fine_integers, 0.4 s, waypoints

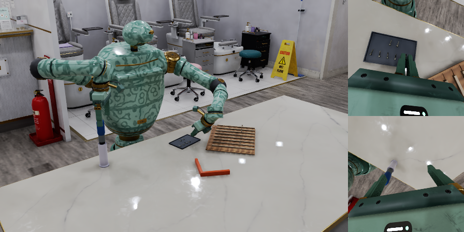R 465 -361 281, 0 0 -100, 76 -65 0, 110. L 416 161 44, -64 -10 -76, -15 99 0, 6. Base. Camera 1684 -902 816, -75 55 -38, 59 80 0
46492,-36137,28131,-28473,-13220,67,10981,41588,16079,4439,1853,-24258,640,611,0,0,0

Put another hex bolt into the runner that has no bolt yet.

46493,-36121,28131,-28499,-13253,62,10981,44155,19547,6646,7467,-23913,-496,10,-7,1,1
